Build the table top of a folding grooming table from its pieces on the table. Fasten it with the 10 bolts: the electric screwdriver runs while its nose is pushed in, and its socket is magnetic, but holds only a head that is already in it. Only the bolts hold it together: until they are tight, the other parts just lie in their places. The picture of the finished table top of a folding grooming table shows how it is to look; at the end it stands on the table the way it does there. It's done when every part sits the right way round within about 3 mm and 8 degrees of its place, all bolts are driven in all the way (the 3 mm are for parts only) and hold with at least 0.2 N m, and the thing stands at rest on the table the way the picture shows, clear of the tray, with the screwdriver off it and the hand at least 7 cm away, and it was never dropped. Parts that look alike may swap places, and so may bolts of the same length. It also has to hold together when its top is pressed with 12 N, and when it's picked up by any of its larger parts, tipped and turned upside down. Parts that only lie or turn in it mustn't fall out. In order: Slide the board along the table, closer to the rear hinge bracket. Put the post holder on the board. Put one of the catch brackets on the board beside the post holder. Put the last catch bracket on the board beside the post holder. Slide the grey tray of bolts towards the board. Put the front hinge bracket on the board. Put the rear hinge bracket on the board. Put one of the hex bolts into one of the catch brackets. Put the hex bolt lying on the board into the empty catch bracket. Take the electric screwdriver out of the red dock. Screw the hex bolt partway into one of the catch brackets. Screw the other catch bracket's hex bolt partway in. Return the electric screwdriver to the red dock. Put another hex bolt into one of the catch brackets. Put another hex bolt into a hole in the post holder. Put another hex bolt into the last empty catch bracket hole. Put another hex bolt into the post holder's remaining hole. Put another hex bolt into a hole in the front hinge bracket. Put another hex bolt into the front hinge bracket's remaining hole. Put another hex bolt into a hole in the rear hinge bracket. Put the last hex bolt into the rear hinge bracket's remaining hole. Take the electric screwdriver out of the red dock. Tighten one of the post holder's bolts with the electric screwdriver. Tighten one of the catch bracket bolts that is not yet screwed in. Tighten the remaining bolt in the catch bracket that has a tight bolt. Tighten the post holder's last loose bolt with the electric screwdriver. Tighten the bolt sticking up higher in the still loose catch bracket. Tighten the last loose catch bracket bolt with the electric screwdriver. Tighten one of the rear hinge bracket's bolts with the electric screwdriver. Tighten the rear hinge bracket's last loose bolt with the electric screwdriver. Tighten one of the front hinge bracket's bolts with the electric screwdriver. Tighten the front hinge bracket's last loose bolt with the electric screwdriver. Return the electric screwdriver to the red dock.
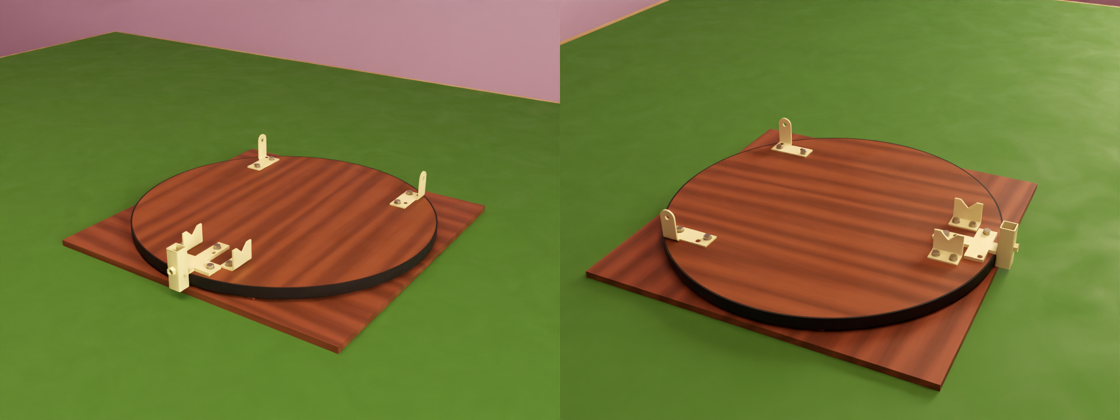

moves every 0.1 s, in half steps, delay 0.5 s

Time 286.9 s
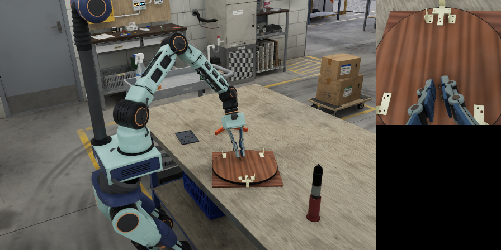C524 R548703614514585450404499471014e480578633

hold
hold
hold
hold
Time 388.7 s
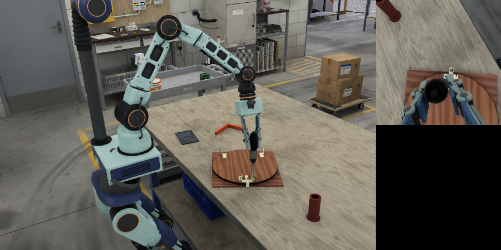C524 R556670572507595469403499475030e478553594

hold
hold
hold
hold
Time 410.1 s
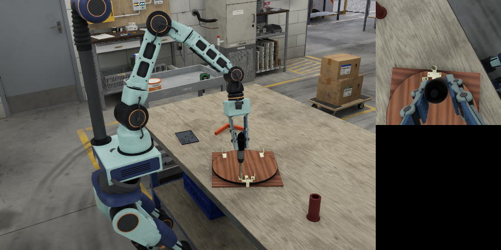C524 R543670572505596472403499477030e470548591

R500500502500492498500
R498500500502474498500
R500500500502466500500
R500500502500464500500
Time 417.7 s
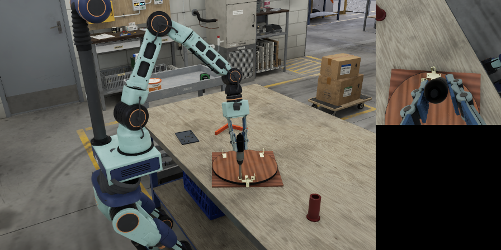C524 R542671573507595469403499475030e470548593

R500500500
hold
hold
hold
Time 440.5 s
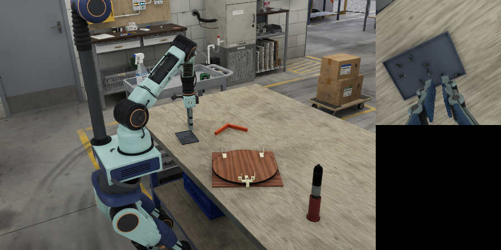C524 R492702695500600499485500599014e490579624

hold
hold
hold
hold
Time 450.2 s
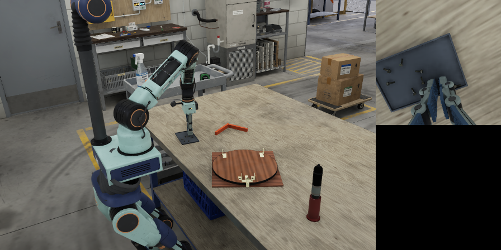C524 R491711696500600500479500598006e492585628

R535498450500576502500
R535500450500576500500
R535498450498576500500
R535498450498576500500
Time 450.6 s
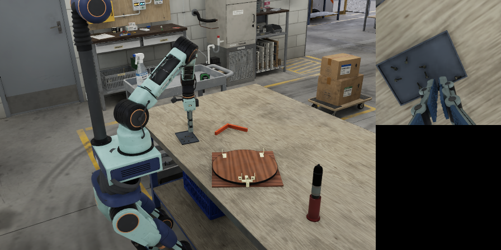C524 R492705694500600501492499600006e491580624

R535500450500576500500
R535498448500576500500
R538498446498578500500
R535500448498576500500
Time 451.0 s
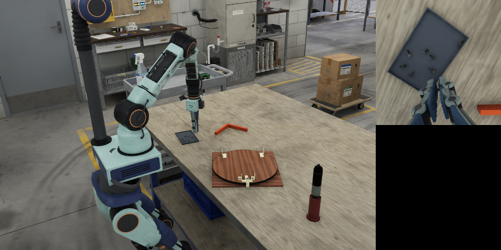C524 R500703683500600501545499589006e490573618

R535500448498576500500
R536498446500576500500
R535498448500576500500
R535498448500578500500
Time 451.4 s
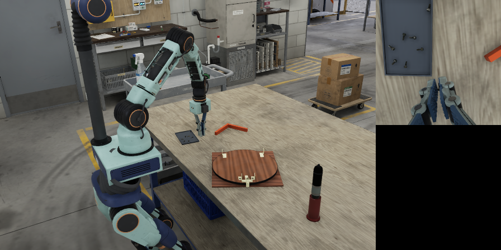C524 R507703672500600501587499549006e487568614

R535498450498578500500
R535498450498576500500
R533498450500574500500
R535500448500576498500
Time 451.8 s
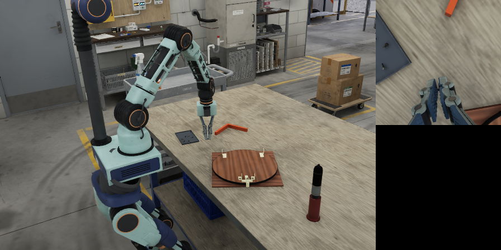C524 R514703660501600500600500495006e486565611

R538500446498578498500
R535498450500576500500
R535498450500576500500
R535498450500576500500
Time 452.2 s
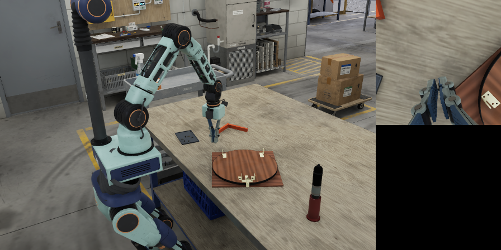C524 R522702649500600500580500440006e485563609

R535498448500578500500
R535498448500578500500
R535498450498576500500
R535498450498576500500
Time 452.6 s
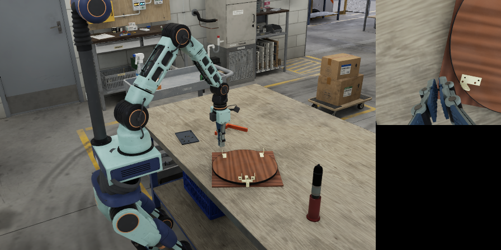C524 R529702638501600500534499406006e485562607

R535500448500576500500
R535504448500576498500
R533510454500568498500
R527518462500558500500
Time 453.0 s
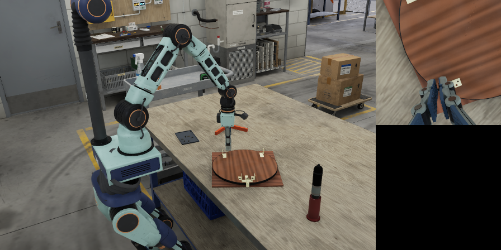C524 R537701628500600500477500403006e486562606

R516524477500534500500
R505526492
R500518500
R500510500
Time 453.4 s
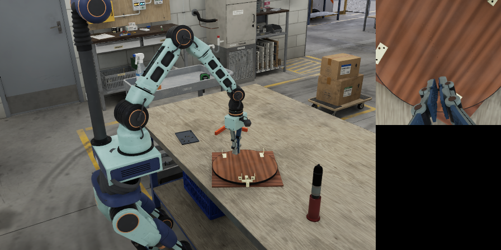C524 R545702617500600500427500432006e488564606

R500502500500500500500
R500500500500502500508
hold
hold
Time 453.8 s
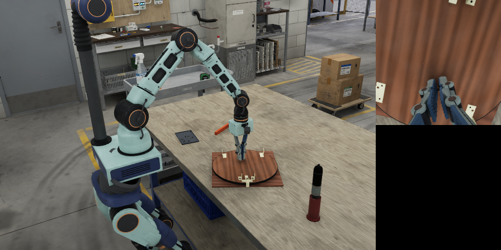C524 R548706612500600500411500455006e492568607

R498502500
hold
R498496502494500500500
R498490502486502497500
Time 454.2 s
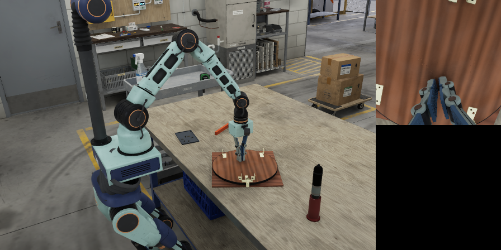C524 R548707612500600500411500455009e493569607

R498486506469510490500e459508567
R495486508449516483500e439530610
R495488510437518478500
R499488510438516474500
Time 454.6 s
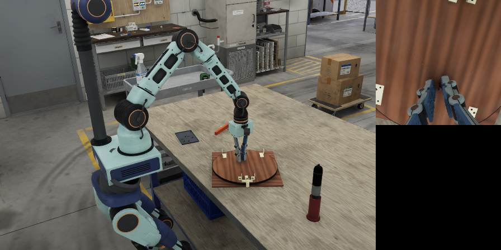C524 R549707612500600500411500455014e493569607

R499490508451512477500
R500494506469508484500
R502498500484504493500
R500500500494500498500
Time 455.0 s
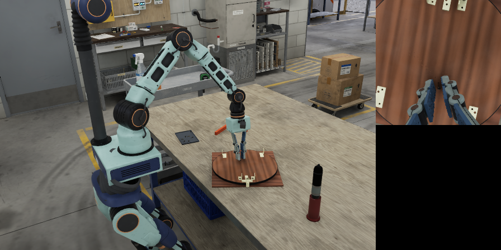C524 R548705612505597478408496461014e485571621

hold
hold
hold
hold
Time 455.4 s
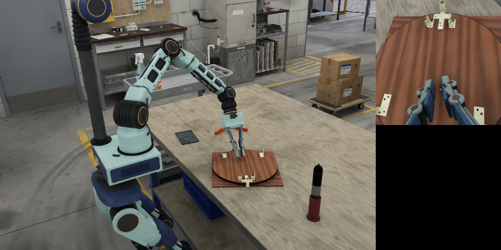C524 R548703614515582445404499472014e471586644

hold
hold
hold
hold
hold
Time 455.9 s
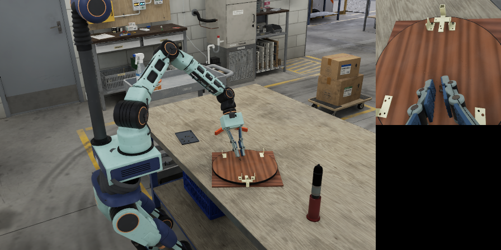C524 R548703614516581443404499472014e470588645

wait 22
R500500500498500500500
R500502502488500497500
R500504504474502492500
R497510508453502487500
R497514508439502484500
R495520510441502484500
R498520506453500485500
R498516502472500492500
R500508500490500497500
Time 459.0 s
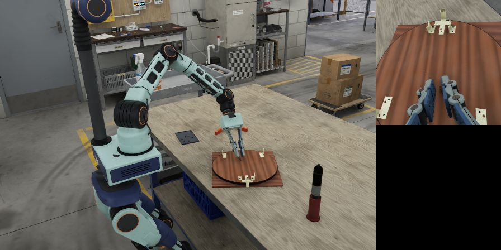C524 R548703614518575436404499472014e468594649

hold
hold
hold
hold
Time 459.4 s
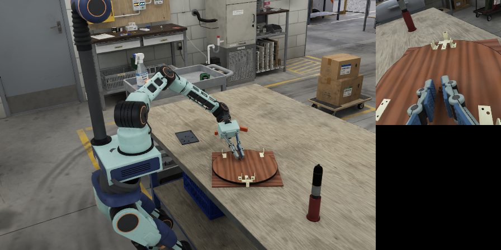C524 R547707615523541412403499474014e463624659

hold
hold
hold
hold
hold
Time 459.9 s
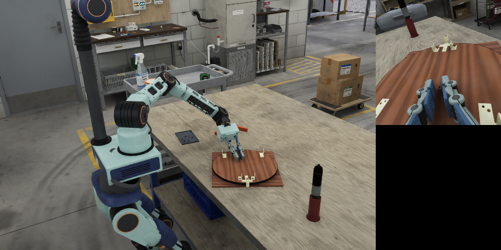C524 R547708615524537410403499474014e463628659

hold
hold
hold
hold
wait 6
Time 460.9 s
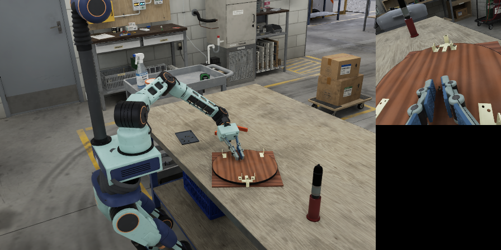C524 R547708615524537410403499474014e463627659

hold
hold
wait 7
R500500502500500500486
hold
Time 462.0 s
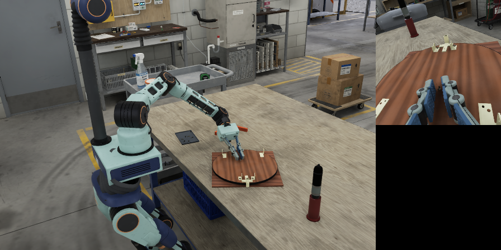C524 R547708615524537410403499474014e463627659

R500500500
hold
hold
hold
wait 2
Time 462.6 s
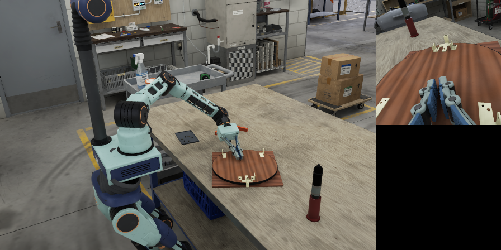C524 R547708615524537410403499474006e463628659

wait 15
R500498498502500498500
R498490494506502494500
R495482486515508485500
R494480474532518470500
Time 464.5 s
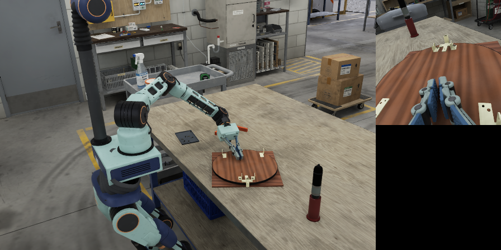C524 R547708615524537410403499474006e463628659

R491482461545528461500
R487484455549534455500
R485490453551538455500
R487492451551542459500
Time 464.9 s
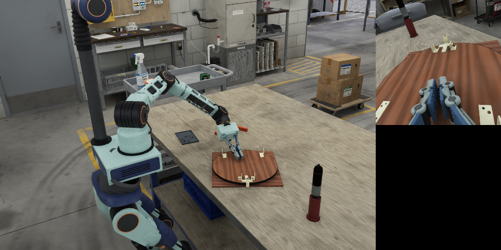C524 R547706614524539411403503475006e463626659

R487492451551548461500
R487492451550552465500
R487492451550554469500
R487492449548556473500
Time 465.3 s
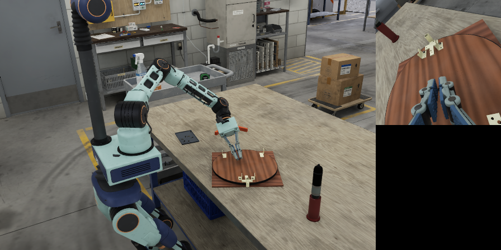C524 R545703606521560423407536503005e459611658

R487492447548558477500
R489494449545560481500
R489496451545562485500e557424397
R489496453543562491500
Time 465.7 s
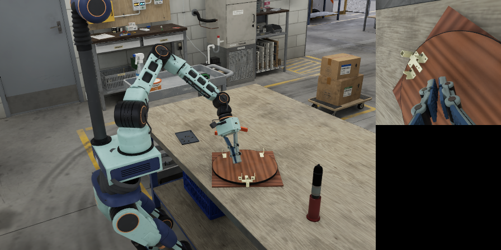C524 R542701596517581443429550550005e461593651

R491494457538554495500
R494496470526538498500
R495498482514524499500
R498500494506510500500
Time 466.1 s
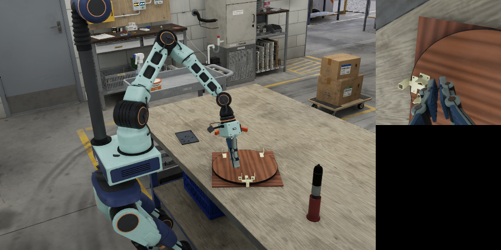C524 R540700585512594468469534589005e471575635

R500500498502502500500
hold
hold
hold
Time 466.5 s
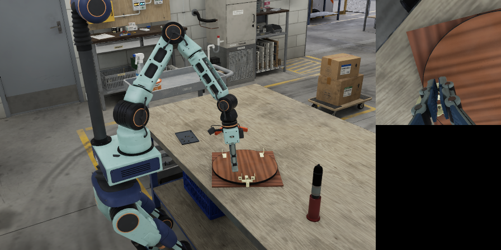C524 R538699577508599488503512599005e481564616

hold
hold
hold
hold
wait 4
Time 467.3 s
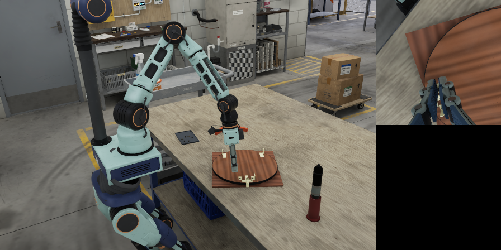C524 R538699576508599490506510599005e482563614

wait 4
R506504500
R512508501
R514514499
R514518499
R510520499
R504520500
R498514500
R498510500
R500506500
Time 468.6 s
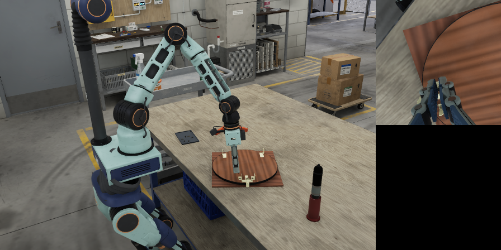C524 R540701576507599489506510599005e484565614

R500506500
hold
hold
hold
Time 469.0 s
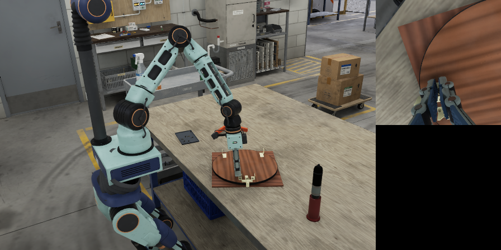C524 R541705576508599489506510599005e487568614

R500500500
hold
hold
hold
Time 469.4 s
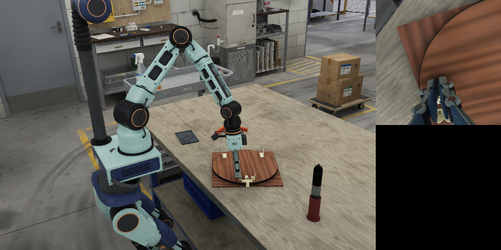C524 R541706576508599490506510599005e488568614

hold
hold
hold
hold
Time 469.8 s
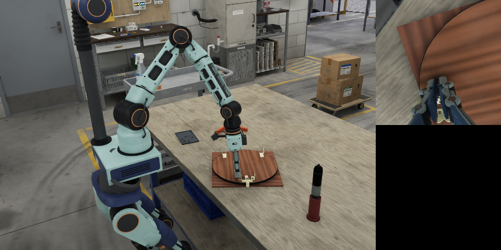C524 R541706576508599490506510599005e488568614

hold
hold
hold
hold
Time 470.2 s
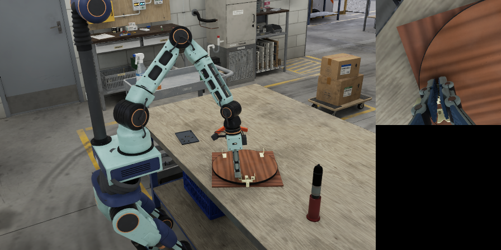C524 R541706576508599490506510599005e488568614

hold
hold
hold
hold
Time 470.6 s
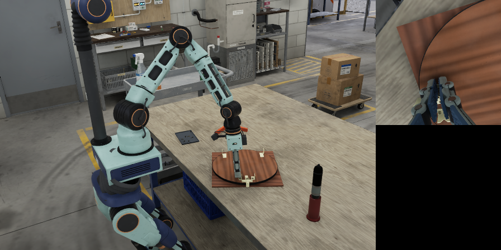C524 R541706576508599490506510599005e488568614

hold
hold
hold
hold
